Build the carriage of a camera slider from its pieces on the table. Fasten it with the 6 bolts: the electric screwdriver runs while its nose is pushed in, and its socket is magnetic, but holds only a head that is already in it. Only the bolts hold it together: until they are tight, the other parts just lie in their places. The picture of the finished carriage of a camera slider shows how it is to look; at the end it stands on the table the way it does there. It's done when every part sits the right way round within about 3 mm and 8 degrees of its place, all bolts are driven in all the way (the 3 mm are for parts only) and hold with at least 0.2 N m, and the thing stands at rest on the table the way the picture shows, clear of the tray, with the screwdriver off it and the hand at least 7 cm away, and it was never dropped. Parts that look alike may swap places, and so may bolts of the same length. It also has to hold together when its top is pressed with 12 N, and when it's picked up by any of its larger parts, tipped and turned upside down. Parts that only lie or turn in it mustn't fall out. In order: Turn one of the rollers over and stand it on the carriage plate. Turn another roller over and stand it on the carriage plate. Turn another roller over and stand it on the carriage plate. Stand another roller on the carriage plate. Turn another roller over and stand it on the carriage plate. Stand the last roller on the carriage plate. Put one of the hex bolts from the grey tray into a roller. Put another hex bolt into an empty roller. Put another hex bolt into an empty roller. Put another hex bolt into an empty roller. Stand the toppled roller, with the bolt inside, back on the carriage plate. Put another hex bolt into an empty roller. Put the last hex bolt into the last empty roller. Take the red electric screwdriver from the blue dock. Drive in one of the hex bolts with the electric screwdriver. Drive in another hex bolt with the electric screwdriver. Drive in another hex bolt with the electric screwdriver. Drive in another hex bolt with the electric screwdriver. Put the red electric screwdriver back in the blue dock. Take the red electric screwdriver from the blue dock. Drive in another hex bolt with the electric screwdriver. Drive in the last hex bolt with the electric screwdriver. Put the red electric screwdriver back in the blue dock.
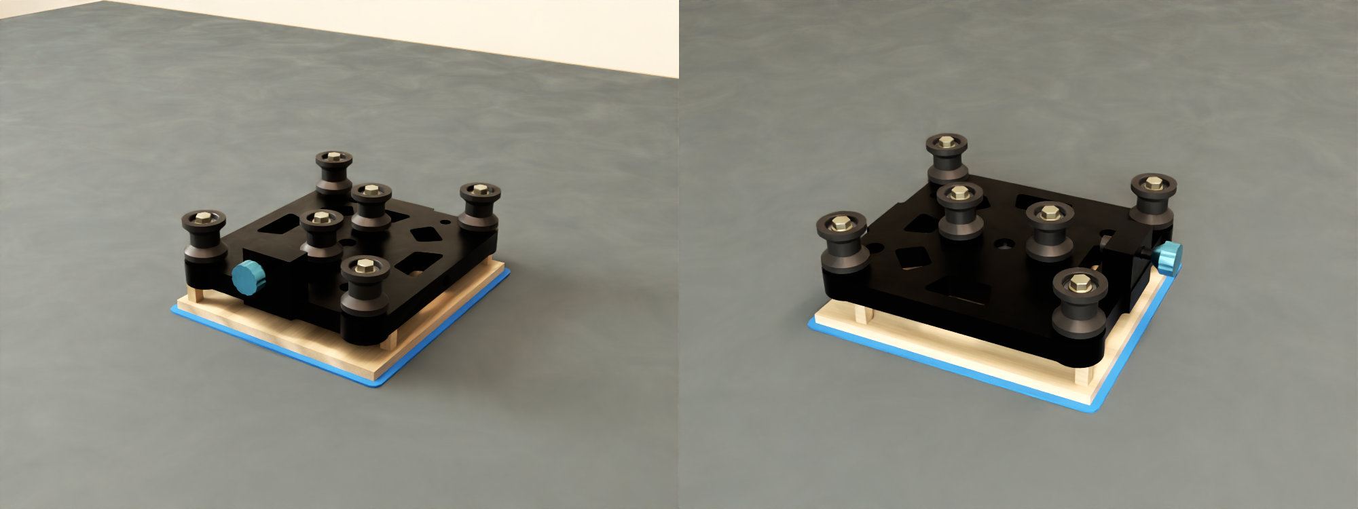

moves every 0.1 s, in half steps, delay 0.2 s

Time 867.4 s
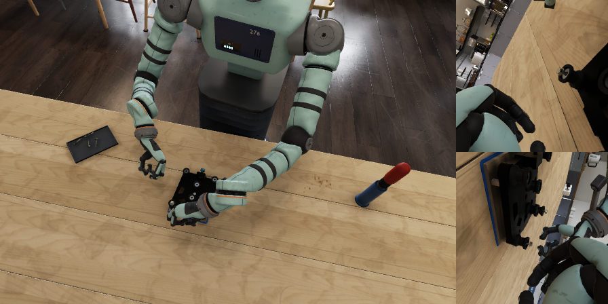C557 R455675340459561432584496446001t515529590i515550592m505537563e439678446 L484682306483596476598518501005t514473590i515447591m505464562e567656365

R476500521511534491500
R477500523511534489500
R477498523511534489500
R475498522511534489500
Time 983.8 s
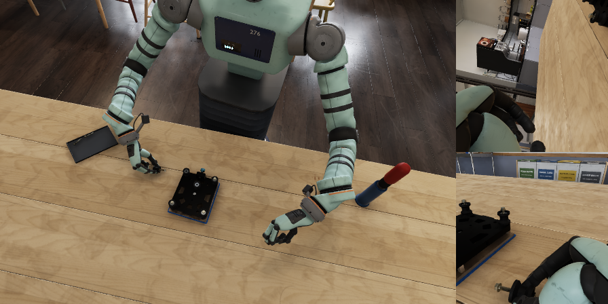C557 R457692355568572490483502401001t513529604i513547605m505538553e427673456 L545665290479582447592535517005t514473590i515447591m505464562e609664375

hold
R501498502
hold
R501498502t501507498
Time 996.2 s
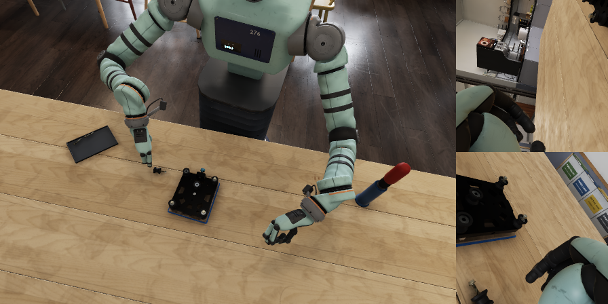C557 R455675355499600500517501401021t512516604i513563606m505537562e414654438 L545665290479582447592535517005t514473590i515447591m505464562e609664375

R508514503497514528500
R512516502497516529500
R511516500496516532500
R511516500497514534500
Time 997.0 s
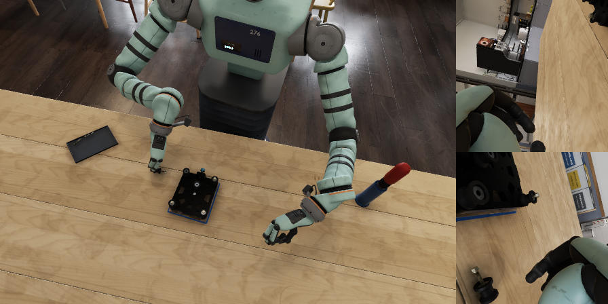C557 R457681355460591501498500400021t512516604i513563606m505537562e424660429 L545665290479582447592535517005t514473590i515447591m505464562e609664375

R507524501502508519500
R503526503501506513500
R501526502
R501524502499500503500
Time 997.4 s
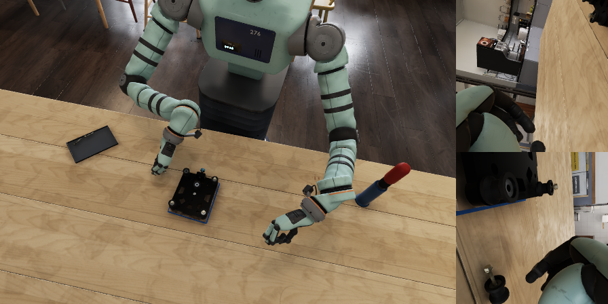C557 R458685355444583507489500401021t512516604i513563606m505537562e433665426 L545665290479582447592535517005t514473590i515447591m505464562e609664375

R499520503
R499512503
R499506503
R501502502
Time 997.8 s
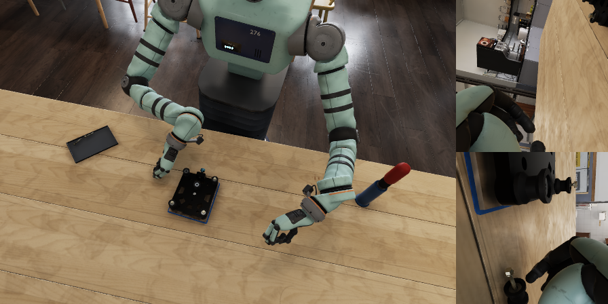C557 R458692355440580508487500401021t512516604i513563606m505537562e434666426 L545665290479582447592535517005t514473590i515447591m505464562e609664375

hold
hold
Rt501505500i500495500
Ri500494500
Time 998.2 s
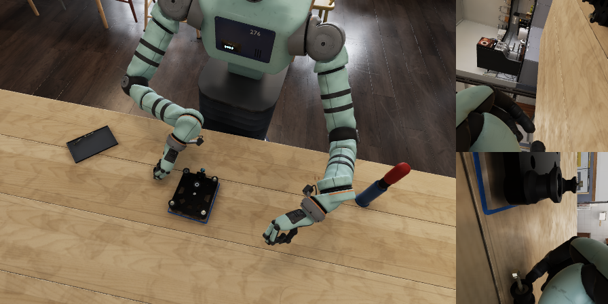C557 R458693355440580508487500401021t512516604i513563606m505537562e433666426 L545665290479582447592535517005t514473590i515447591m505464562e609664375

Rt500505500i500494500
Rt500504500i500494500
Rt500504500i500494500
Rt500504500i500494500
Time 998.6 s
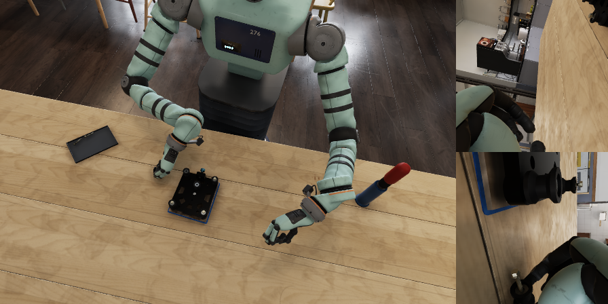C557 R458693355440580508487500401013t513521604i513557606m505537562e433666426 L545665290479582447592535517005t514473590i515447591m505464562e609664375

Rt500504500i501494500
Rt500504500i501493500
Rt500502500i501496499
Rt500506498i501492497m500500498
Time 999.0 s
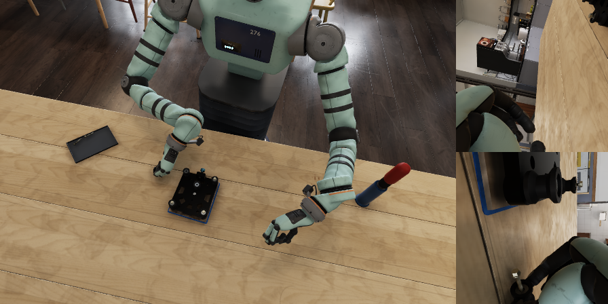C557 R458693355440580508487500401006t513525605i513551606m505537562e433666426 L545665290479582447592535517005t514473590i515447591m505464562e609664375

Rt501508497i501491496m500500497
Rt501509497i501492497
Rt501511497i501491497m500500497
Rt501510498
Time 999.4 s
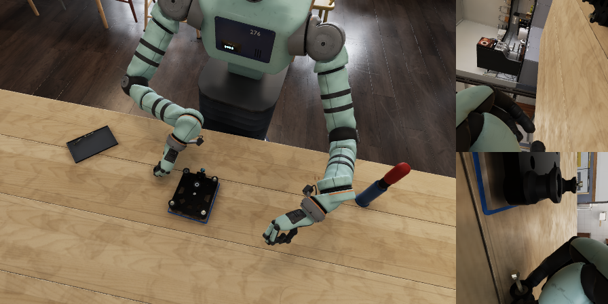C557 R458693355440580508487500401005t513525604i513549606m505537561e433666426 L545665290479582447592535517005t514473590i515447591m505464562e609664375

Rm500500497
hold
Rm500500497
hold
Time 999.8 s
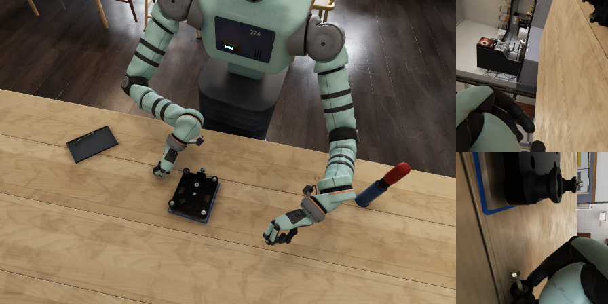C557 R458693355440580508487500401005t513526605i513549606m505537557e433666426 L545665290479582447592535517005t514473590i515447591m505464562e609664375

Rm500500498
Rm500500498
Rm500501498
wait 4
R499494503
R499492503
R499486503
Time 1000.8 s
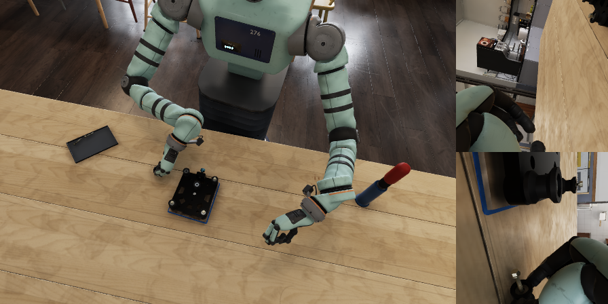C557 R458693355440580508487500401005t513526605i513549606m506538553e433666426 L545665290479582447592535517005t514473590i515447591m505464562e609664375

R501472502
R501460502e502494490
R501450502
R498444501
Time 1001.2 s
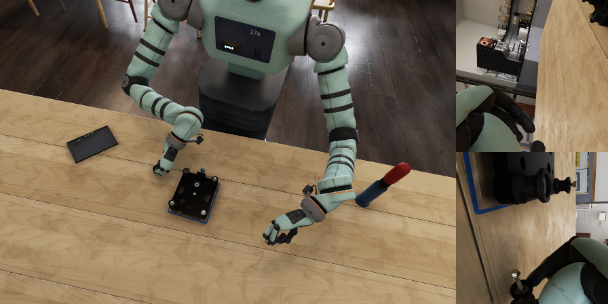C557 R458690355440580508487500401005t513526605i513549606m506538553e434666426 L545665290479582447592535517005t514473590i515447591m505464562e609664375

R501444502499502498500
R504450498500504496500
R507460495500508489500
R509470492497512484500e528504484
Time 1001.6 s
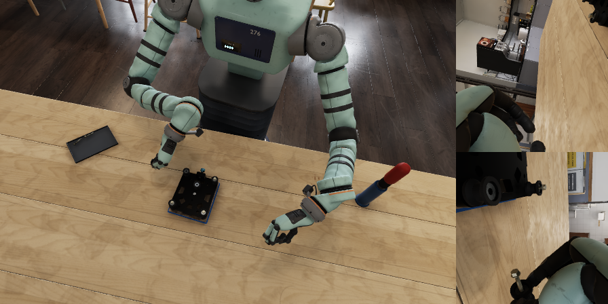C557 R458681355441580507487500401005t513526605i513549606m506538553e436666424 L545665290479582447592535517005t514473590i515447591m505464562e609664375

R512482488495516478500
R513490486493520475500
R515492485493520473500
R515494485491520473500
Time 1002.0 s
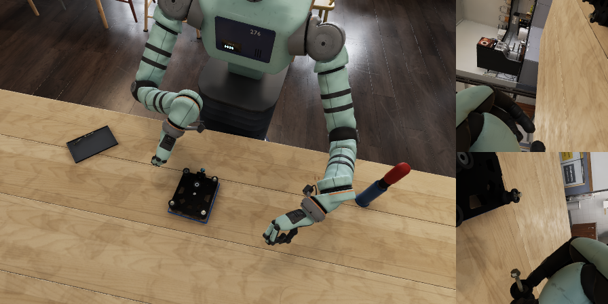C557 R461673353452587511478501402005t513526605i513549606m506538553e443668421 L545665290479582447592535517005t514473590i515447591m505464562e609664375

R516494487488520472500
R518494486488520472500
R516494487486522473500e508498492
R516496487486522473500e491492493
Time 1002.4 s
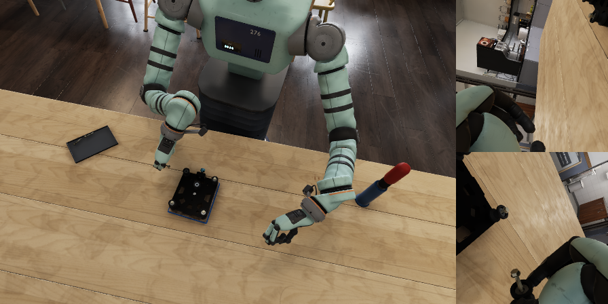C557 R465673349474596511464501407005t513526605i513549606m506538553e451670419 L545665290479582447592535517005t514473590i515447591m505464562e609664375

R514496487485520474500
R514494487483520475500e495498498
R516494487483520475500e493498499
R516496487483520475500e485494500
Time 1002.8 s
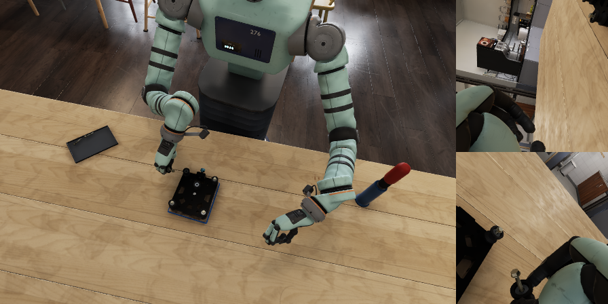C557 R469673346492600505451501413005t513526605i513549606m506538553e452669418 L545665290479582447592535517005t514473590i515447591m505464562e609663375

R516496487481520476500e484494503
R517496488479520476500
R517496488480520478500
R517498488480520478500
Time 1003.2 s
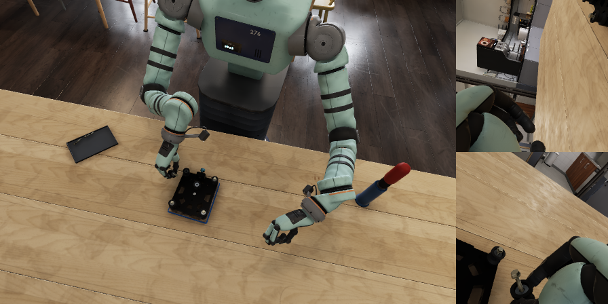C557 R473673342511599492438501422005t513526605i513549606m506538553e450669419 L545665290479582447592535517005t514473590i515447591m505464562e609664375

R517498488478520479500
R518498490476520480500e500508511
R519498490476522480500
R519498490475522482500
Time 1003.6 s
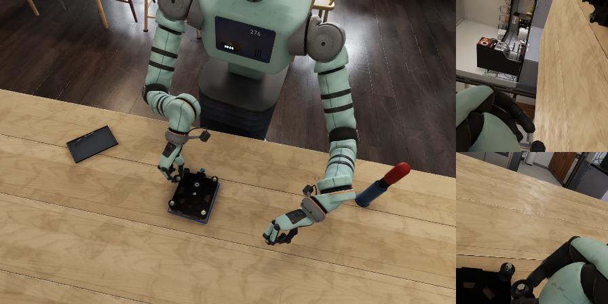C557 R477673338525593474426501432003t513527604i513547605m506538553e452671421 L545665290479582447592535517005t514473590i515447591m505464562e609664375

R519496488473520483500e501506508
R519498488473520483500e495502504
R519500488474520485500i501493498
R518502490475520487500
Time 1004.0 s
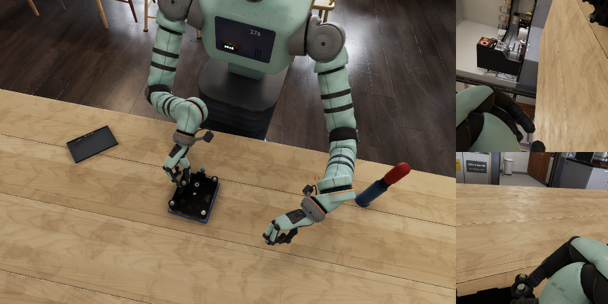C557 R482672334532581450415501447003t513527604i513547605m506538553e453673423 L545665290479582447592535517005t514473590i515447591m505464562e609664375

R518502490476518489500
R514506492479514492500
R509514496486510493500
R504520498492506497500
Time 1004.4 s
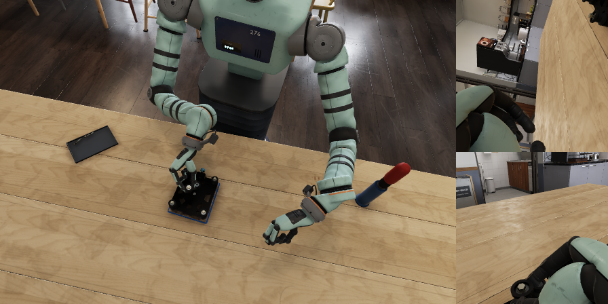C557 R487673330530567432408501460003t513527604i513548606m506538553e456675425 L545665290479582447592535517005t514473590i515447591m505464562e609664375

R503524501e493500503
R499524503
R497520503499500498500
R499514503
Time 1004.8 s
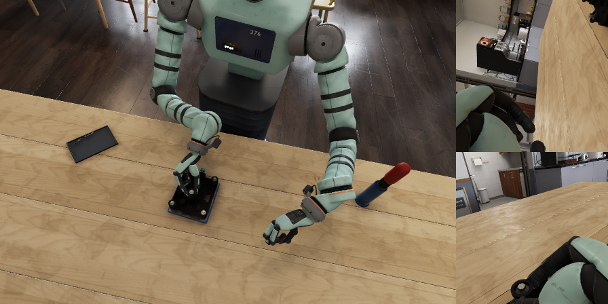C557 R488678329529561426406501465003t513527604i513548606m506538553e456676426 L545665290479582447592535517005t514473590i515447591m505464562e609664375

R499508503500500500500
R499502503
hold
hold
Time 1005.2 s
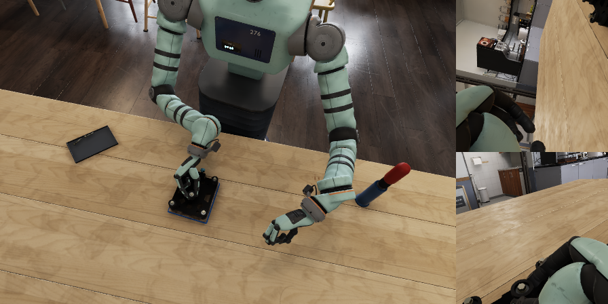C557 R488681329529560426406501465003t513527604i513548606m506538553e455676427 L545665290479582447592535517005t514473590i515447591m505464562e609664375

hold
hold
hold
hold
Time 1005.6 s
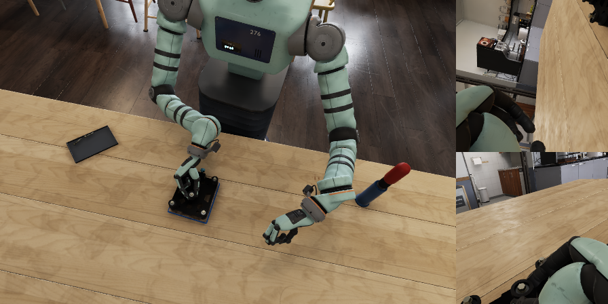C557 R488682329529560426406501465003t513527604i513548606m506538553e455676427 L545665290479582447592535517005t514473590i515447591m505464562e609664375

hold
hold
hold
hold
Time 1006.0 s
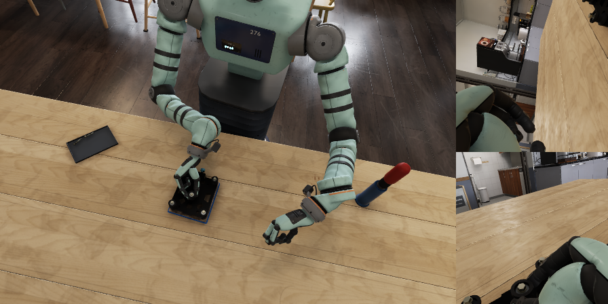C557 R488682329529560426406501465003t513527604i513548606m506538553e455676427 L545665290479582447592535517005t514473590i515447591m505464562e609664375

hold
hold
hold
hold
